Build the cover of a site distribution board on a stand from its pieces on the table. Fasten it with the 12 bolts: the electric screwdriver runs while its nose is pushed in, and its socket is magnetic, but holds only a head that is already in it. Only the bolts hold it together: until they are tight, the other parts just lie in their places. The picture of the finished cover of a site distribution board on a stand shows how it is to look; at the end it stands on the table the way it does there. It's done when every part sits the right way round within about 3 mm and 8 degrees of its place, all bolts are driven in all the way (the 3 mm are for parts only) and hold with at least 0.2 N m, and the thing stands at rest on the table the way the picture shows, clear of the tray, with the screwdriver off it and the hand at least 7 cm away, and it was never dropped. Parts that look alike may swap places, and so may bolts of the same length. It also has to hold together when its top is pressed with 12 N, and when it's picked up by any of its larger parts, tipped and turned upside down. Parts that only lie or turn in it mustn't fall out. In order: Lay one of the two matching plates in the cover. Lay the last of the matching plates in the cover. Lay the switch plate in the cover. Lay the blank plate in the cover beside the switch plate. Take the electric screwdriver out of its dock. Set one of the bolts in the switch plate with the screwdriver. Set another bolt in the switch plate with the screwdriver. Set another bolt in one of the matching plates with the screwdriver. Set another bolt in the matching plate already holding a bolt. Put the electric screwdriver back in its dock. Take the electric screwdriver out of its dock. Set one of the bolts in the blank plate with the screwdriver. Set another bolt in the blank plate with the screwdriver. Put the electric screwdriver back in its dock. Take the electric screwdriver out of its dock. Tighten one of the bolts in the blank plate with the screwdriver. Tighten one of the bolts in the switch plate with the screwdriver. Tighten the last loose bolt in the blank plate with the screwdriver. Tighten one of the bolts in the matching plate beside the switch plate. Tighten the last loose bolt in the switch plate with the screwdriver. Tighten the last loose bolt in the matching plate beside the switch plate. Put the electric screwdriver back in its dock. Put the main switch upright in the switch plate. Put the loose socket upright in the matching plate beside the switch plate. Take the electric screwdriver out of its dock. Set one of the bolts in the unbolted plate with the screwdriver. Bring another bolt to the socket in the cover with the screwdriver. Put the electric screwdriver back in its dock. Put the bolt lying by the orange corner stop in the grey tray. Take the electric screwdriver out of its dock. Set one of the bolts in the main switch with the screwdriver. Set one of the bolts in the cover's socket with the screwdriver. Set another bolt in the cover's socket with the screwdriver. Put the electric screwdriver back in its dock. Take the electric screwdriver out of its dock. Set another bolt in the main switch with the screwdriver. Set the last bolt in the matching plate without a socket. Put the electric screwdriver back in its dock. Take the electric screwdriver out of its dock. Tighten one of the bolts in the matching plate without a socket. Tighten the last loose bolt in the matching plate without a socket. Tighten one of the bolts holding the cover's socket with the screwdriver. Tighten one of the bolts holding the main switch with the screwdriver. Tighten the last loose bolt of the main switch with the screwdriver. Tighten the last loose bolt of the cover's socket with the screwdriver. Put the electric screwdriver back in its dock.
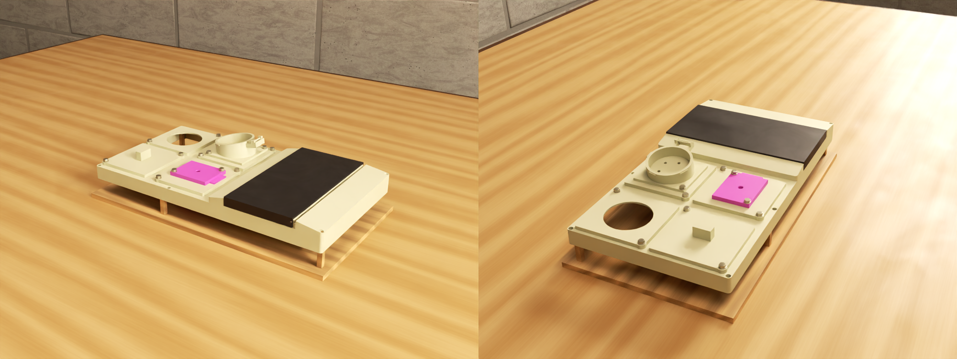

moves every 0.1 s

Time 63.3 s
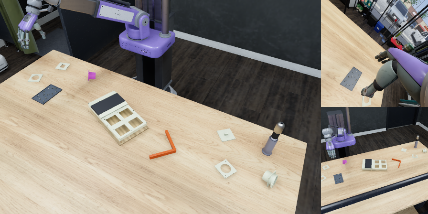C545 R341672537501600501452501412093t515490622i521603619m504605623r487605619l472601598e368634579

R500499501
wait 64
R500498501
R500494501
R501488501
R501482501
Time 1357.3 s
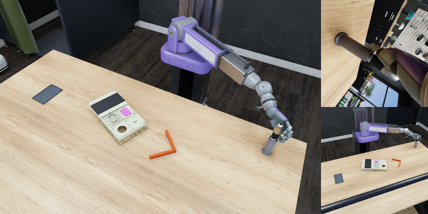C545 R623721424451531418587515454000t564596580i524589610m505593616r487587610l467576596e608696497

R498499497
R498499496
R498499496
R498499496
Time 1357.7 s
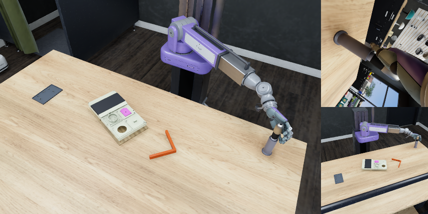C545 R622721422451531418587515454000t564596579i524589610m505593616r487587610l467576596e608696496

R498499496t500499500
R499499501
Rt500498502
hold
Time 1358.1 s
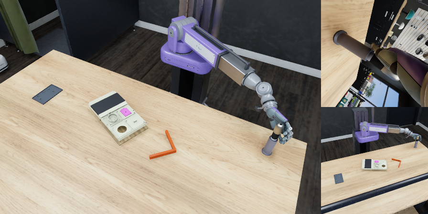C545 R622721422452532418587514454000t563596579i524589610m505593616r487587610l467576596e608696496

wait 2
Rt502498502
Rt502499501i499495500m500495499r500495500l501496500
Rt501499501i499485497m500484497r501484497l502488498
Ri499485497m500483497r501484497l502488497
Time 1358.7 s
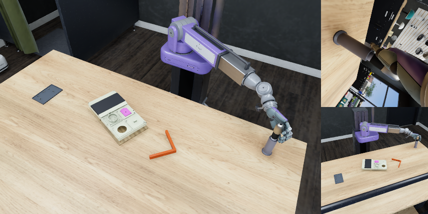C545 R622721422451532418587514454000t564596579i523579608m505582614r487576609l469568595e608696496

Ri499486496m500484495r501485495l502488496
Ri499486494m500485494r501486494l502489495
Ri500487494m500486493r501487493l501489494
Ri500488493m500486492r500487492l501490494
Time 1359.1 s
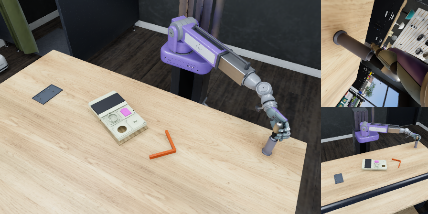C545 R623721422452532418587514454000t564596579i522563602m505563607r488558601l471554589e608696496

Ri500502501m500488491r500489491l501490493
Rm500488489r501488490l501490492
R498499500m501487488r501488488l501490491
R498499499m500487486r501488487l500501501
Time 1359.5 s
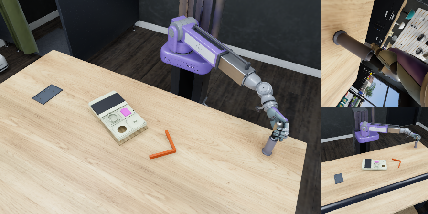C545 R623721422451532419587515454000t564596579i522565603m505547593r489543589l472543581e608696495

Rt500500501i500498499m500496496r499500500l500500499
R497499500r500500499l500500499
Ri500496498m500500499r500500499l500499499
Ri500496497r501499498l500499499
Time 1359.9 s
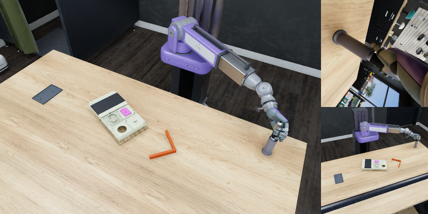C545 R622721421451532419587515453000t564597579i522562602m505546592r489542588l472544581e608696495

R498499500i500495497m500498497r500499497l500499499
Ri500495496m500498496
Rm500498496r500498497l500499498
Ri500496497m500498496r500498497
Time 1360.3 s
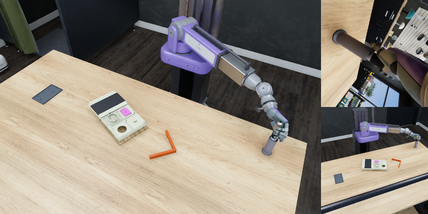C545 R622721421451532419587515453000t563598578i522558599m505545590r489542586l472543580e608696495

Ri500496497m500498496r500498497l500499498
R498498502m500498496r500498497
R498497502i500497497m500498496r500498497l500499498
R498494502i500497497m500498496r500498496
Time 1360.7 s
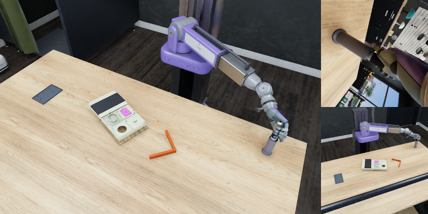C545 R622721421451532419587514453000t563598579i522557597m505544589r489540584l472542578e608696495

R498490502m500498496
R498483502i499497497m500498496r500498496l500499498
R499477502i499497497m500498496
R500470501t500499500i500497497m500498496
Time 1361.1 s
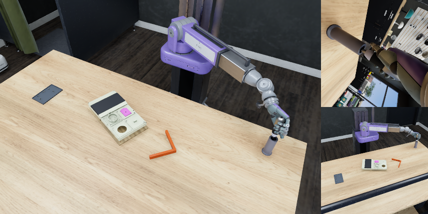C545 R622713421451531418587515454000t564596580i521554595m505542587r489539582l472541576e607691495

R500466500i500497497m500498496r500499496l500499498
R500463500i500497497m500498496
R499464500i500497497m500498496r500499496
R499466500i500497497m500498495
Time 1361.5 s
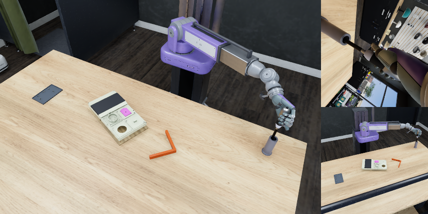C545 R622699421452531418587515454000t564596579i522551592m505540585r489538581l472541576e608679495

R499470500i500497496
R499476501r500499496
R499484501i500497496
R499491501l500499498
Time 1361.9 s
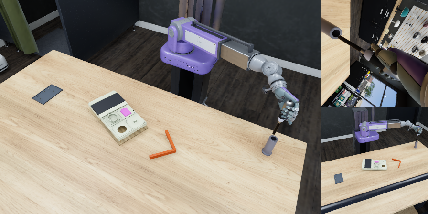C545 R622690421452531418587515454000t565596579i522550591m505540585r489538580l472541575e608671495

R499495501
Rr500499496
hold
Rm500498495
hold
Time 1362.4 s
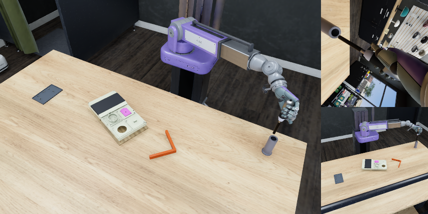C545 R622690421452531418587515454000t565596579i522550591m505539584r489537580l472540575e608670495

hold
Ri500497496
Rr500499496
hold
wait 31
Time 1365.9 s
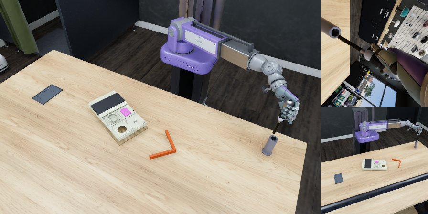C545 R622690421452531418587515454000t565596579i522549590m505539584r489537580l472540575e608670495

B500497500
B498489500
B497478500
B495468499
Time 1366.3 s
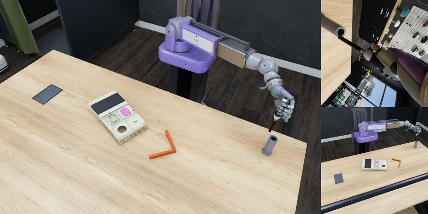C545 R616690425451531418587515454000t565596579i522549590m505539584r489537580l472540575e603670498

B494459499
B493451499
B492443499
B491438499
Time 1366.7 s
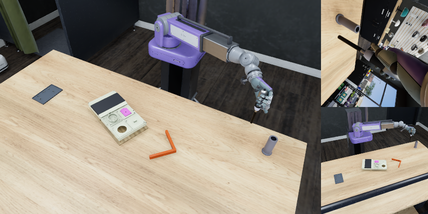C545 R597690439451531418587515453000t565596579i522549590m505539584r489537580l472540575e586670511

B490436499
B490435499
B491435499
B491437499
